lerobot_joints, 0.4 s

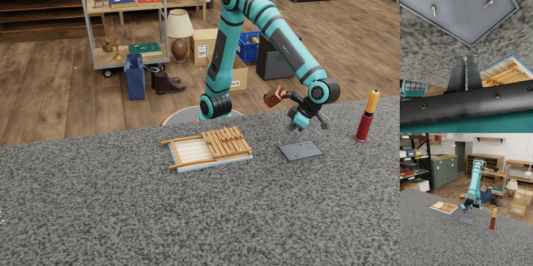R joints 0 7 109 -17 85 146, 619 -68 59, -36 -30 -89, 63 -77 1, 6. Base. Camera 1378 -928 855, -69 43 -58, 53 85 0
{"j1.pos": 0.2, "j2.pos": 7.4, "j3.pos": 109.1, "j4.pos": -17.2, "j5.pos": 84.9, "j6.pos": 145.6, "grip.pos": 5, "forward.pos": 0.0, "left.pos": 0.0, "turn_left.pos": 0.0}

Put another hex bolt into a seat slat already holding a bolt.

{"j1.pos": 13.3, "j2.pos": -4.8, "j3.pos": 118.9, "j4.pos": -3.4, "j5.pos": 69.7, "j6.pos": 148.0, "grip.pos": 0, "forward.pos": 0.0, "left.pos": 0.1, "turn_left.pos": 0.0}
